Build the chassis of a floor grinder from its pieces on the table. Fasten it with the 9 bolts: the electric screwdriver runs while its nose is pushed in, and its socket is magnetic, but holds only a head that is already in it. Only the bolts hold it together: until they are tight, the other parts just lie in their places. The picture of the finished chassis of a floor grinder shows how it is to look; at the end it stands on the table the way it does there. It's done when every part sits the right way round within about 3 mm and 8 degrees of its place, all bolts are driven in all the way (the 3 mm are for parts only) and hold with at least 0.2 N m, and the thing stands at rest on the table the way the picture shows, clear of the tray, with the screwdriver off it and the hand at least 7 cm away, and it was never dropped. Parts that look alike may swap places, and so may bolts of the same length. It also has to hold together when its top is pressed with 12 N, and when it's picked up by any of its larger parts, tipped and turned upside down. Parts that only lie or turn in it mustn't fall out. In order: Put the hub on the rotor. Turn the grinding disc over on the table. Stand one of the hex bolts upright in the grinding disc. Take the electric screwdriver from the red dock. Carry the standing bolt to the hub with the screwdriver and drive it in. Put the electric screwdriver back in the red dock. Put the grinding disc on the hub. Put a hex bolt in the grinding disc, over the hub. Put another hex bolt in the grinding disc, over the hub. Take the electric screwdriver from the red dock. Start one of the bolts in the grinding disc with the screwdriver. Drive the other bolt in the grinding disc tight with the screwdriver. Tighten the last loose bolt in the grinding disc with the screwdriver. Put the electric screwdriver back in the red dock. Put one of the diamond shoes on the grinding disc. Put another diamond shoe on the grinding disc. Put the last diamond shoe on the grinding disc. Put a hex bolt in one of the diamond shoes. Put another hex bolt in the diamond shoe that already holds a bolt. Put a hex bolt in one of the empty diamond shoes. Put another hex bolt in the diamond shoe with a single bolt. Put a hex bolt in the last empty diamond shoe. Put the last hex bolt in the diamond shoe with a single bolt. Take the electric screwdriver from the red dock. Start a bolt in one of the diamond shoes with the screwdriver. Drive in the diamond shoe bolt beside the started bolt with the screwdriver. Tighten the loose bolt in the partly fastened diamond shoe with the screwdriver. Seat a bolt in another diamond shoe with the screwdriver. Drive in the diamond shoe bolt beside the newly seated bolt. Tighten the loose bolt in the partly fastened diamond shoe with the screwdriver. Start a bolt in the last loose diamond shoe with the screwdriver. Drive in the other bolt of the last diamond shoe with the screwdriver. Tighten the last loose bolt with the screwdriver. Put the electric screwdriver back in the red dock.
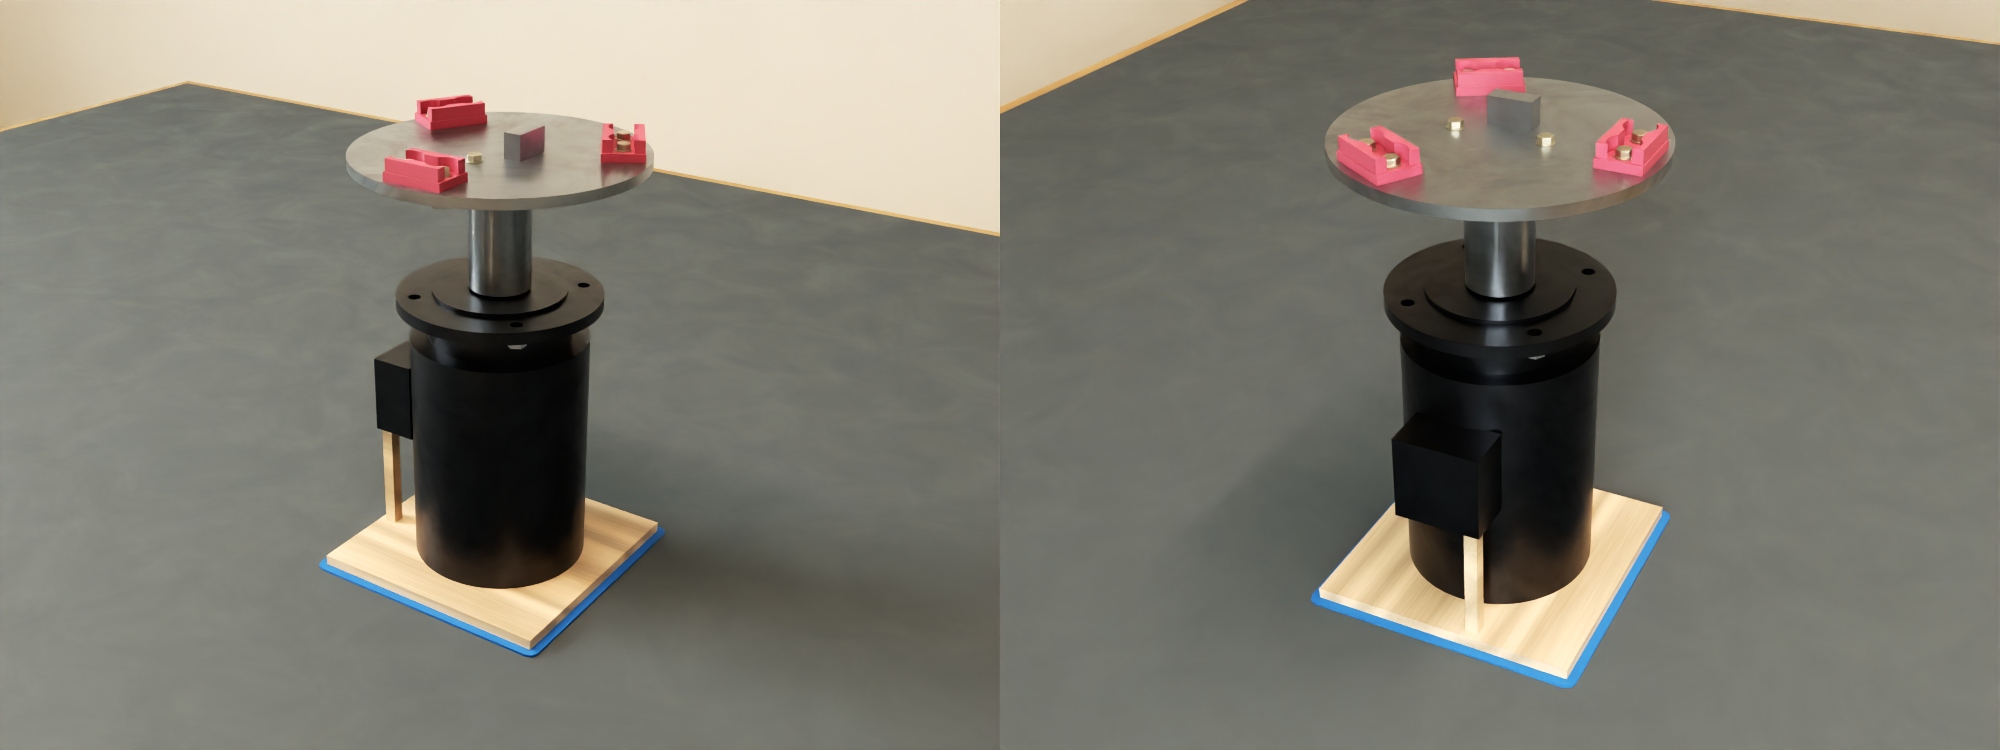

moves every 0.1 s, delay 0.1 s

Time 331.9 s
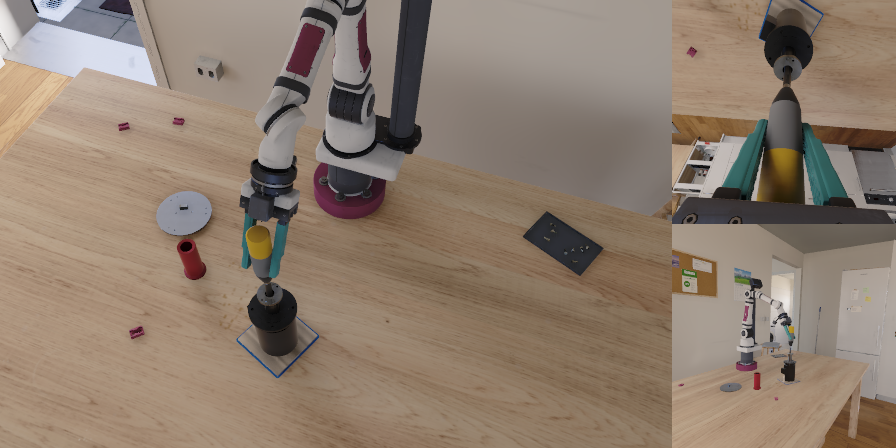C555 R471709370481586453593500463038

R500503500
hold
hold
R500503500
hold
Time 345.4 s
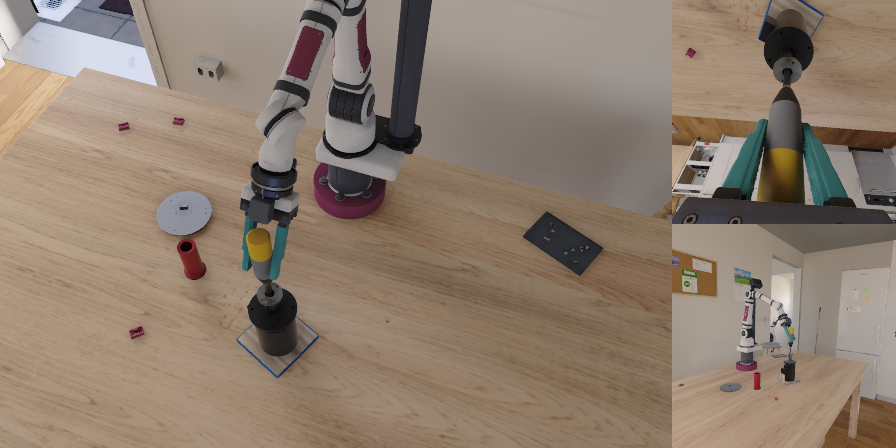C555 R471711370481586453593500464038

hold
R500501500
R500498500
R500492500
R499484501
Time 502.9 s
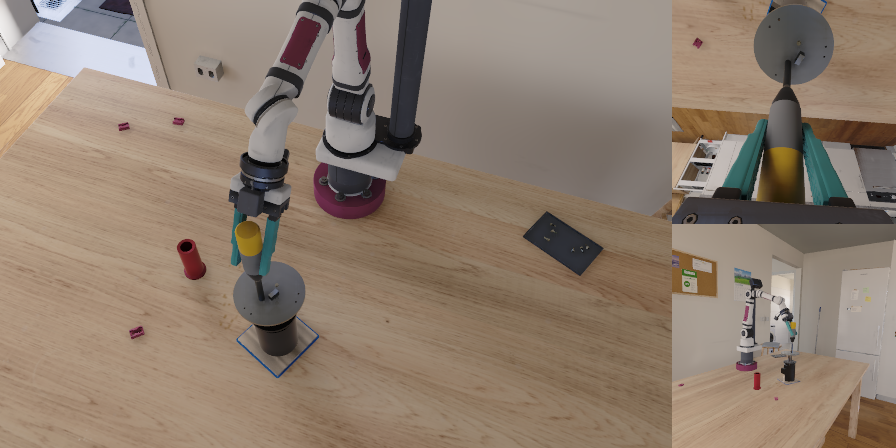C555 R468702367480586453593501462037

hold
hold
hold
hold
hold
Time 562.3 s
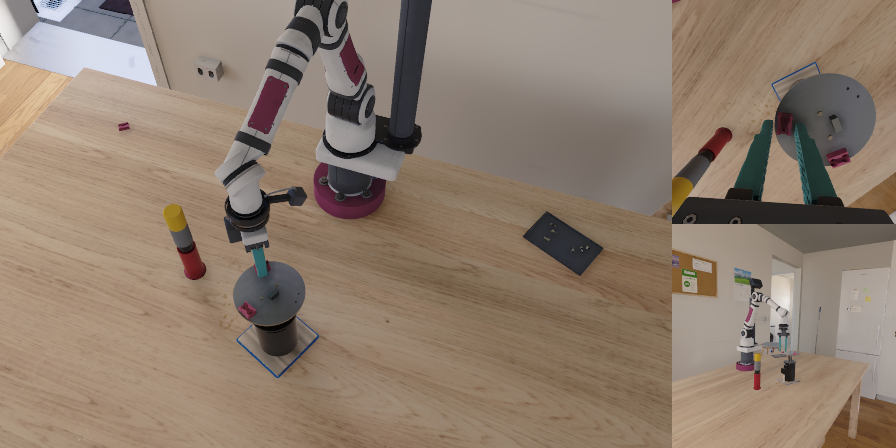C555 R468730387500600500528500404025

R458492506497490504500
R451496508497489505500
R448499509497489506505
R447501510497489506500
R447503513497490506500
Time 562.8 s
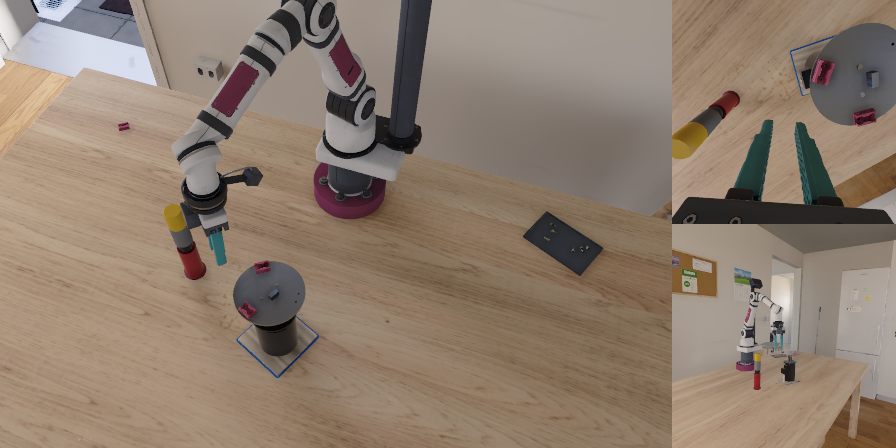C555 R447726390494600494544497410025

R448506515497491506497
R449508518498493505500
R453509523499495504500
R457511529
R462513535500500501500
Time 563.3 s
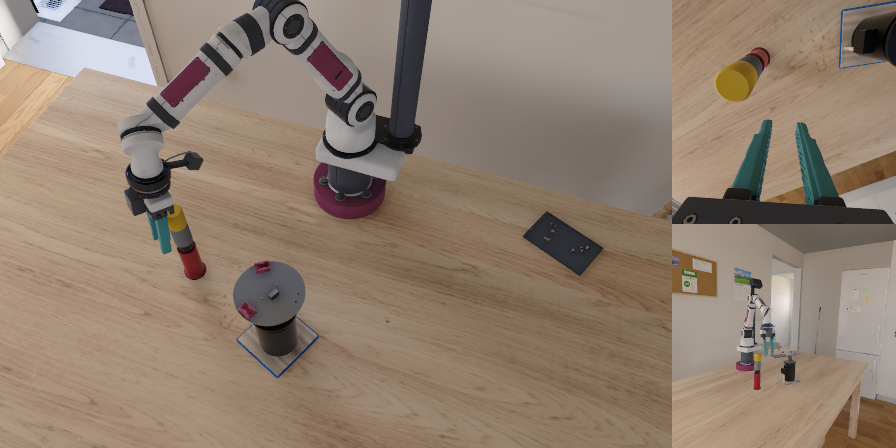C555 R418730400488599488557497418028

R468514540500503499500
R473515544500505498500
R477516546501505497500
R480516547501506497500
R482516548501506497500
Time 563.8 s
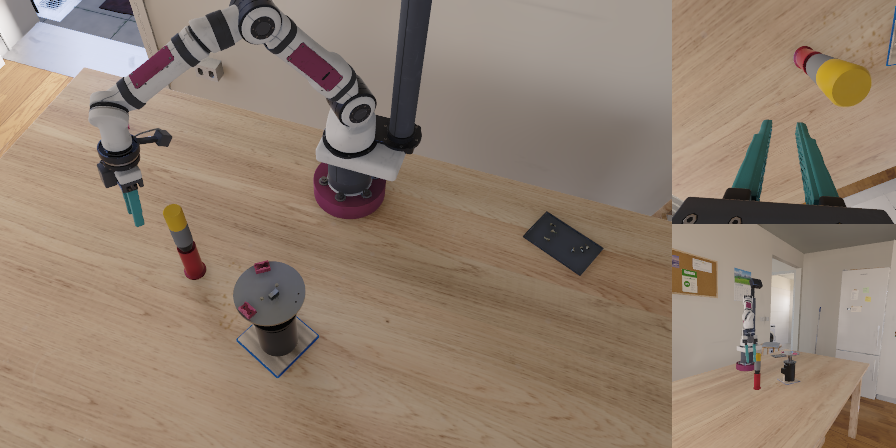C555 R403737421492599488552494415028

R483516548501506497500
R484516548501506498500
R483516548500505499500
R482516549500505499500
R483517549501505500500
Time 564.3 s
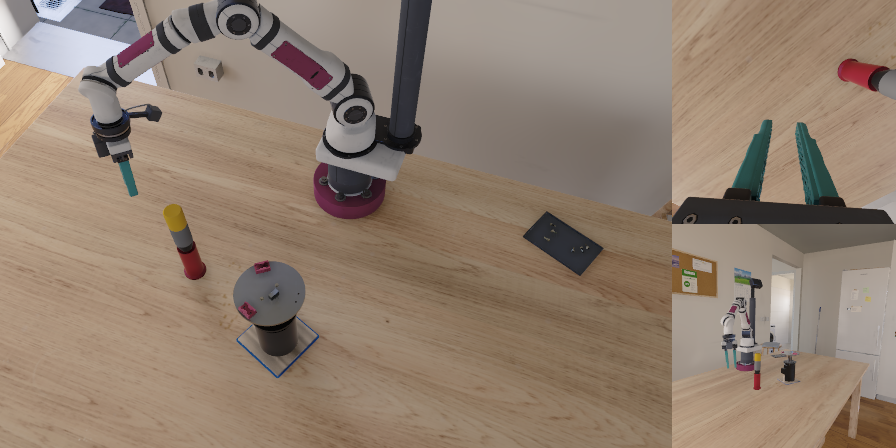C555 R394745446495599488543491410028

R483517549501504501500
R483516548501503501500
R483516549501503501500
R484516549501503502500
R484517549501503503500
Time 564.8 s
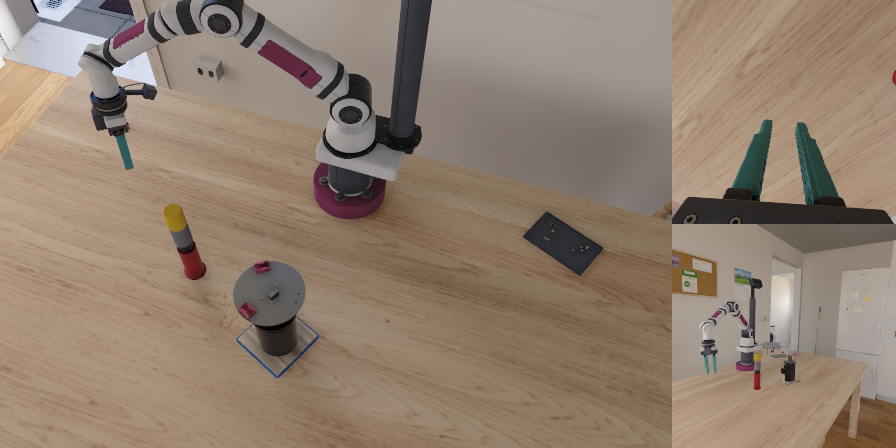C555 R385753469495599488538491408028

R483517549502503503500
R483517549502503504500
R483518549501503505500
R483518549501504506500
R482517550502504507500
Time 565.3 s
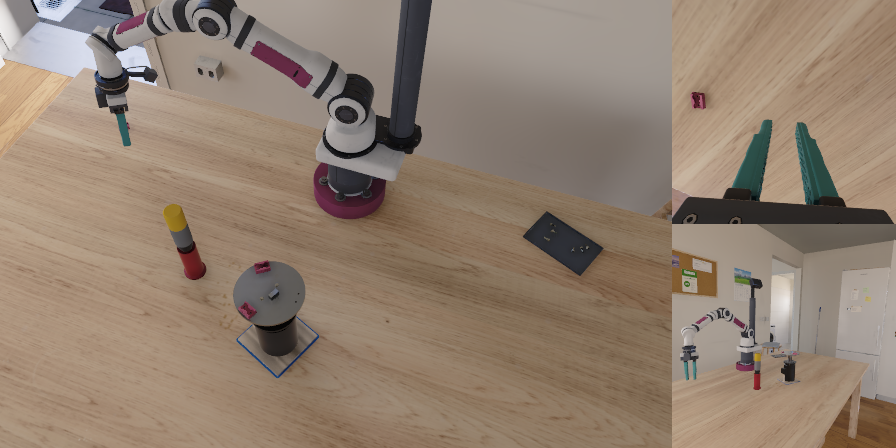C555 R376761494489599489534493406028

R482516549502503507500
R484517546502503508500
R485518540502503508500
R486519531502502507500
R489519521501501505500
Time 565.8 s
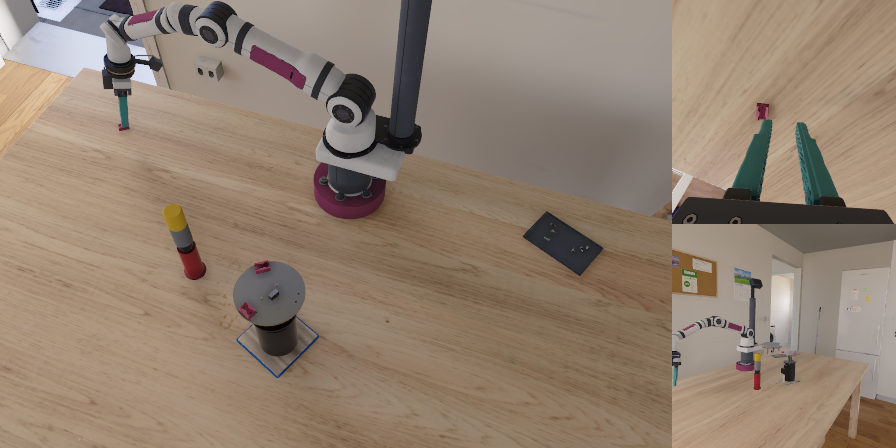C555 R367771520476597492529499404028

R492517510501501503500
R495513502
hold
R499502500
hold
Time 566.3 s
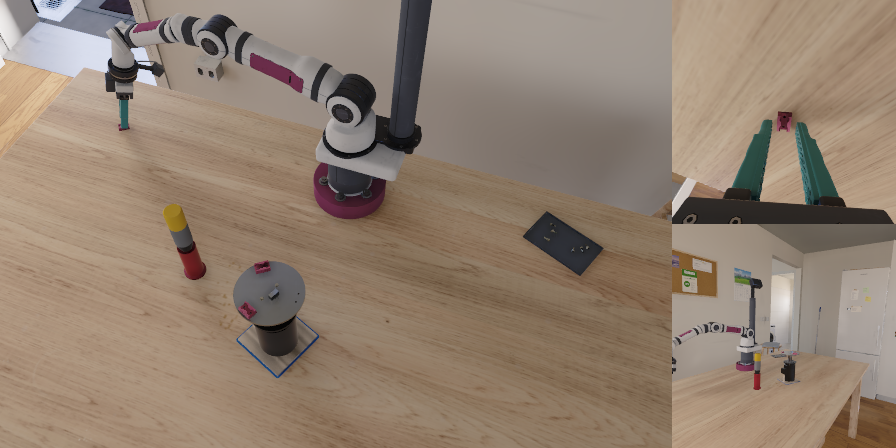C555 R364777524472596493528501404028

hold
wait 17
R500501500
R499505499
R498508499
R497508499
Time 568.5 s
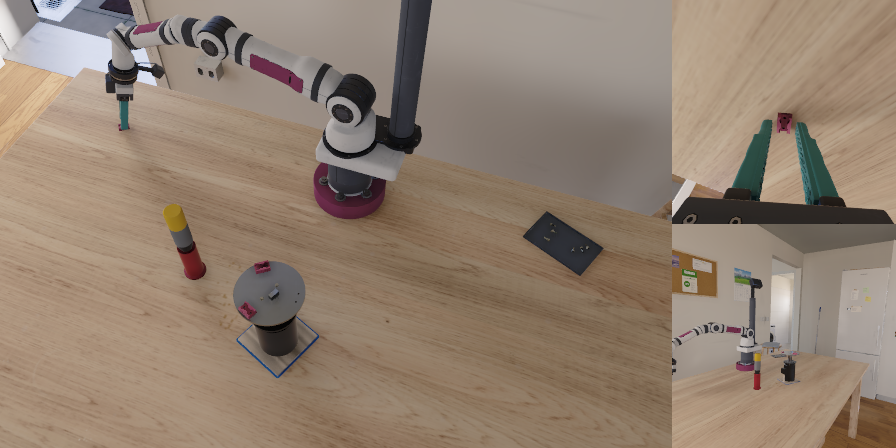C555 R364779523472596493528501404028

R498506499
R498504500
R499502500
hold
hold
